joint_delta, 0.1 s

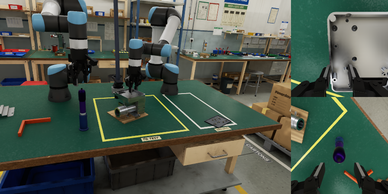R joints 1 -4 106 102 90 -44, 511 -281 263, 0 0 -100, 71 -71 0, 58. L joints 38 3 119 121 89 -117, 330 30 144, -1 -1 -100, 42 -91 0, 34. Camera 1445 -292 544, -88 32 -36, 32 95 7

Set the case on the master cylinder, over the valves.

L500501501502500500515
